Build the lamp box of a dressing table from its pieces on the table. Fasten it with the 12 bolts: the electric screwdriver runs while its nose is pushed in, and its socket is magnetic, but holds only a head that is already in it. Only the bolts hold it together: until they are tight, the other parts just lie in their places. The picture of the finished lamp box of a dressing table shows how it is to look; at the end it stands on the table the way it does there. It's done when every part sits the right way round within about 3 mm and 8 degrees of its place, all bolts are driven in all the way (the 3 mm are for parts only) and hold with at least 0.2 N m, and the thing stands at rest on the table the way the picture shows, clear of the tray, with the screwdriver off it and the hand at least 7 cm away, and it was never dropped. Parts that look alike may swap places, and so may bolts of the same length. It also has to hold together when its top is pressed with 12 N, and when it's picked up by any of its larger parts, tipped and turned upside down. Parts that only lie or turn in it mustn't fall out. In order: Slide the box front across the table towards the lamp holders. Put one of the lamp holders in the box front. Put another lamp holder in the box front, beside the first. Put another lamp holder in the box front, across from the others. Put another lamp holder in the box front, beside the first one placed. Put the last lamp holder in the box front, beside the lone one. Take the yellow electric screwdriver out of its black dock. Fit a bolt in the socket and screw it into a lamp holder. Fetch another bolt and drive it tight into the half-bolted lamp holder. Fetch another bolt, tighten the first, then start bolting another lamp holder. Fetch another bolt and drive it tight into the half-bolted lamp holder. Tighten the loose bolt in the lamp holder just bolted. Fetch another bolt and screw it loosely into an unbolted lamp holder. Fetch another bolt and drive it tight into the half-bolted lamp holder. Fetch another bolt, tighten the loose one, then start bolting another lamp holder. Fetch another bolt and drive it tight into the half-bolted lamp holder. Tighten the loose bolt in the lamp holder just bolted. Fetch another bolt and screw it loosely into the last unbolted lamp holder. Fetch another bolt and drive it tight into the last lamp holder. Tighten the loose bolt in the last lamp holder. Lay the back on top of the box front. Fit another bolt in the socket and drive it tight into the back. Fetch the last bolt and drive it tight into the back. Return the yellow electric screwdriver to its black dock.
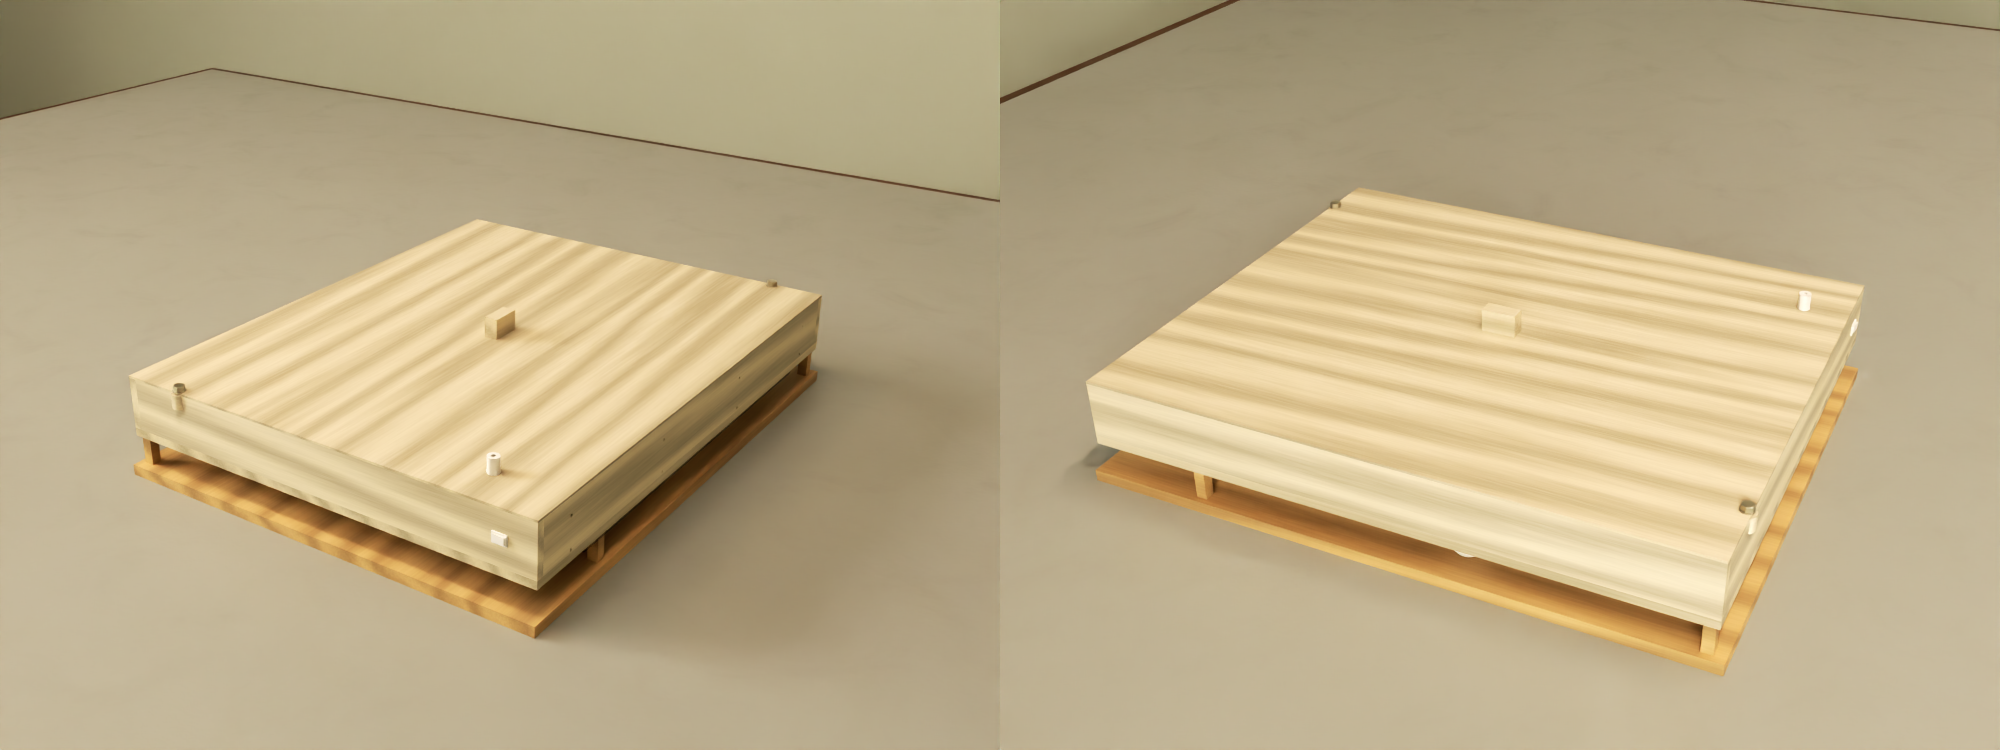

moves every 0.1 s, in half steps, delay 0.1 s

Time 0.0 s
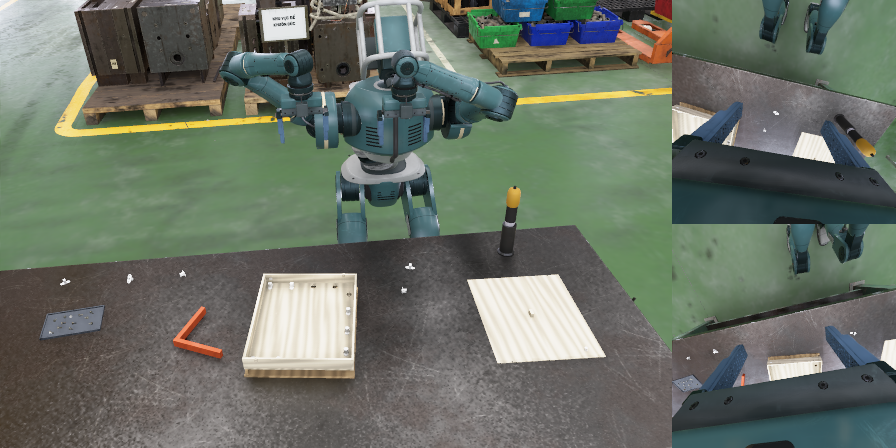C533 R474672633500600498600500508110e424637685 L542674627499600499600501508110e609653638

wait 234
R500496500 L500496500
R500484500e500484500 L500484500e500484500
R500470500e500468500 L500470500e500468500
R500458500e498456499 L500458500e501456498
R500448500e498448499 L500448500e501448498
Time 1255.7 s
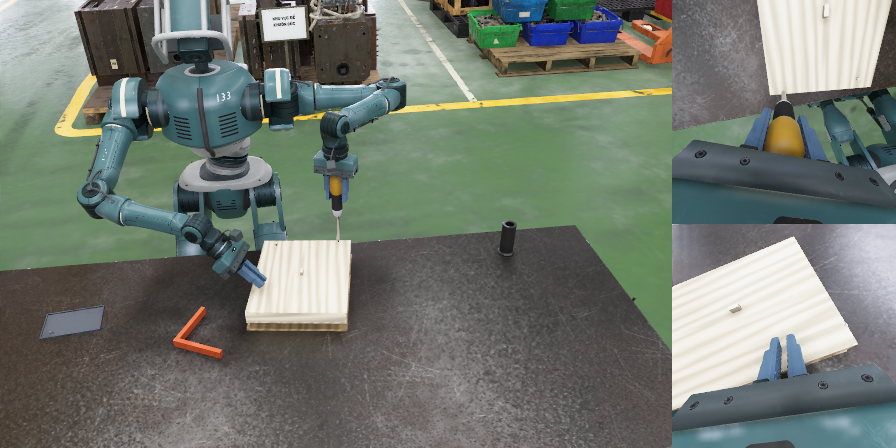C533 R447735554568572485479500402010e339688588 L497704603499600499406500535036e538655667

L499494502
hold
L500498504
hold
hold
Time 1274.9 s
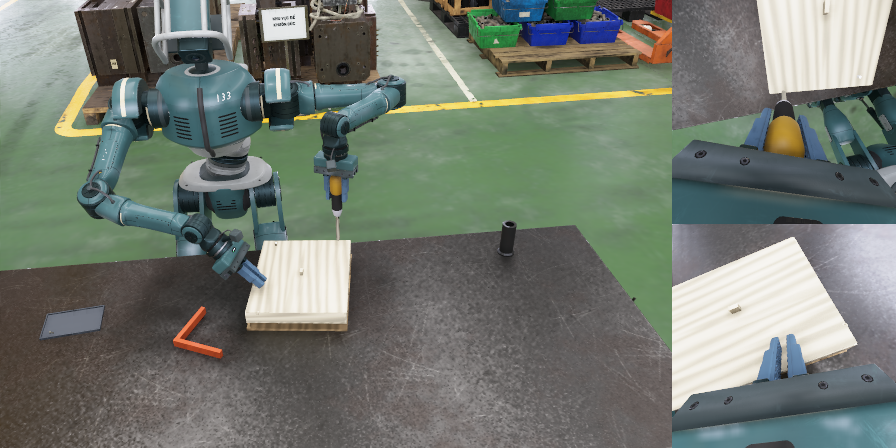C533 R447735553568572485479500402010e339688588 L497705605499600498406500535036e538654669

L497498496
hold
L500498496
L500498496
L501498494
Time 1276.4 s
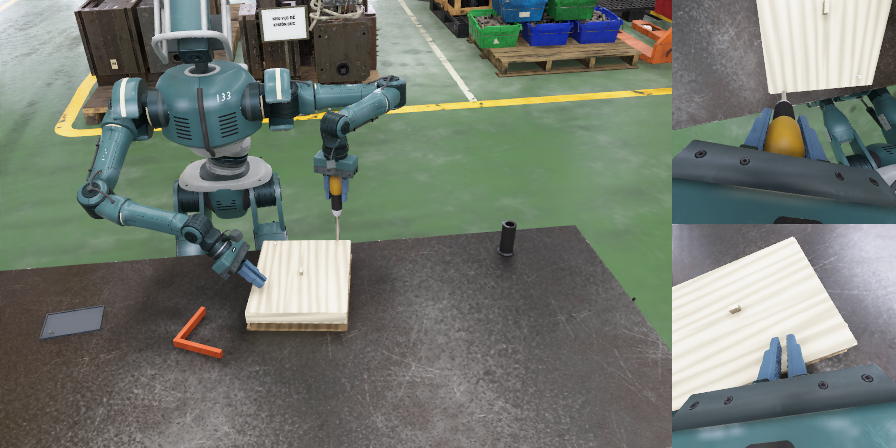C533 R447735553568572485479500402010e339688588 L497705605499600498406499535036e538654669

L496498498
L497498496
L500500496500500500500
L500502496
L500502496
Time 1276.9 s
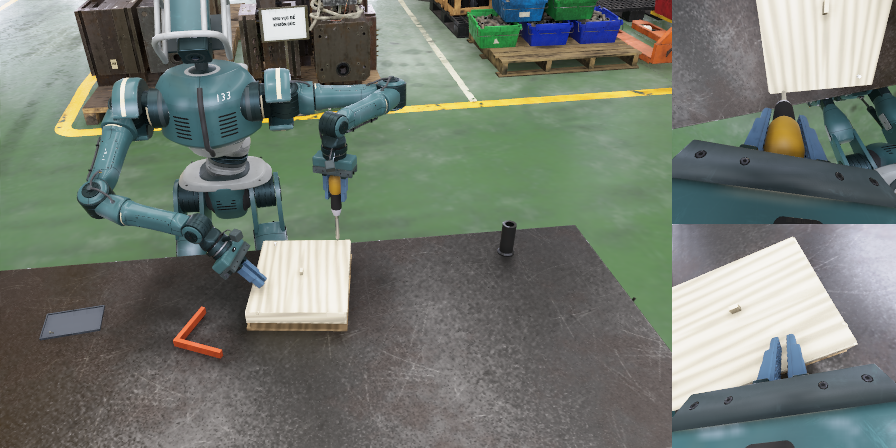C533 R447735554568572485479500402010e339688588 L496704604500600500406500535036e538655667

L502502496
hold
L504502497
L503502499
L504502502
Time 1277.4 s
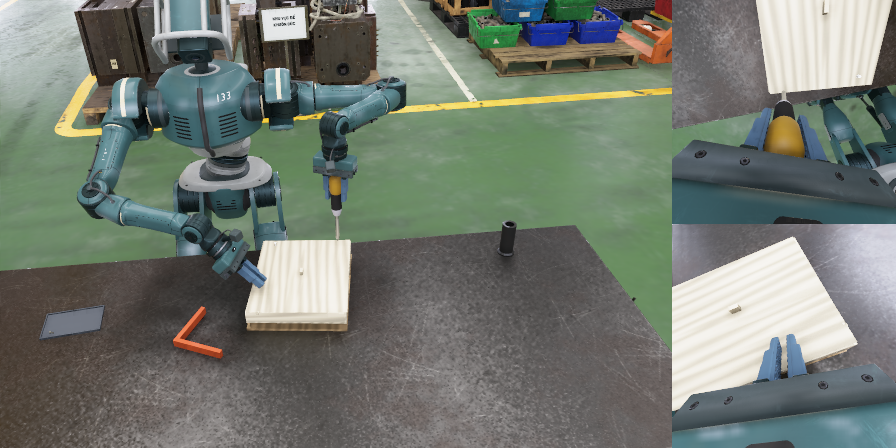C533 R447735554568572485479500402010e339688588 L496704604499600500406499535036e538655667

hold
L502502501
L500502500
L500504500
hold
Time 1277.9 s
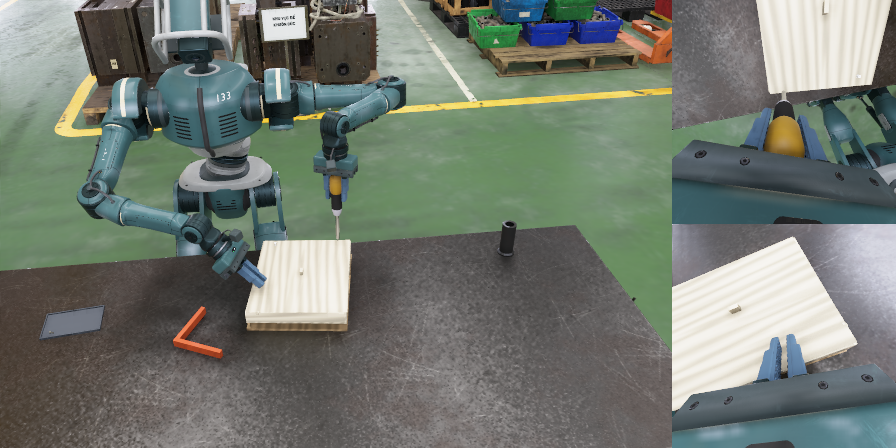C533 R447735554568572485479500402010e339688588 L496704604499600499406499535036e538655668

hold
L499504497
hold
hold
hold
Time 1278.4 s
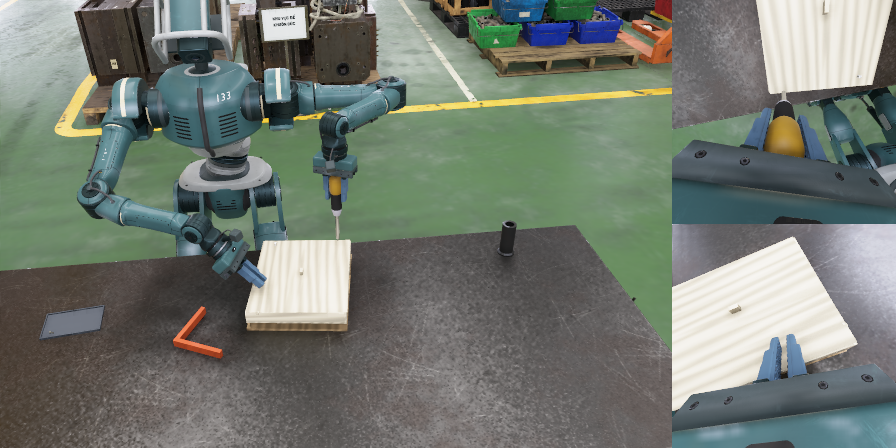C533 R447735554568572485479500402010e339688588 L496704604499600500406500534036e538655668

hold
hold
hold
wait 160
L501500498
L501498498
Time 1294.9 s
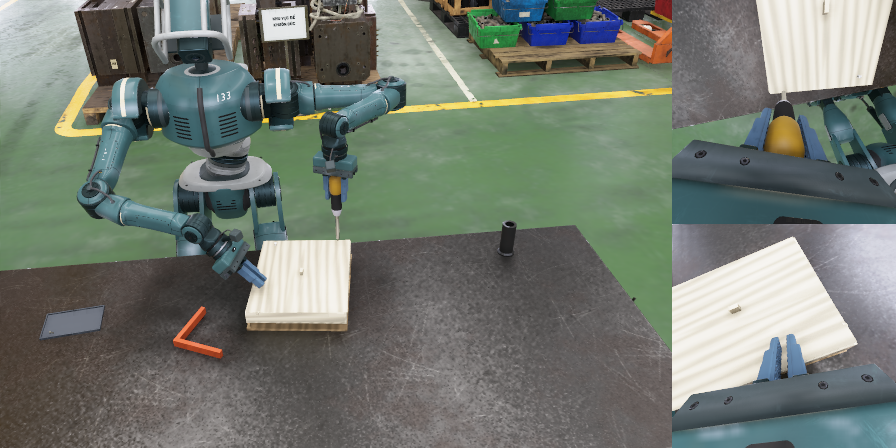C533 R447735554568572485479500402010e339688588 L496704604499600500406500535036e538655668

L501498498
L501496498
hold
L500496500
hold
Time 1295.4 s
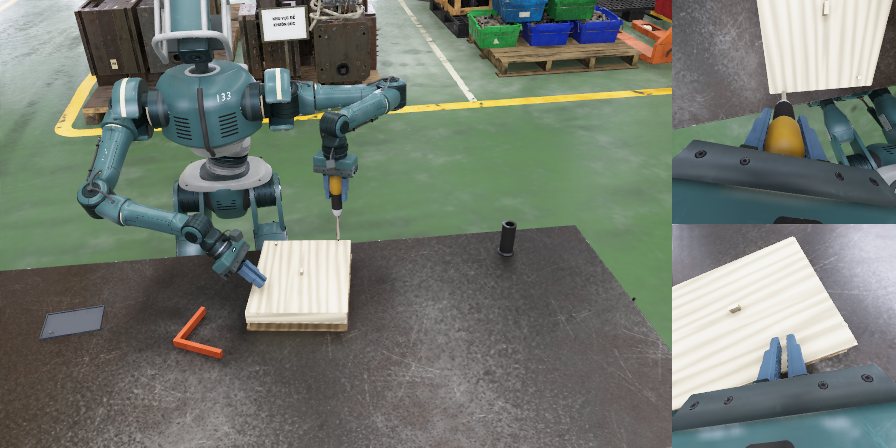C533 R447735554568572485479500402010e339688588 L497704604500600499406500535036e538655668

L501498498
hold
L501498498
hold
L500500500
L500502500
L499502502
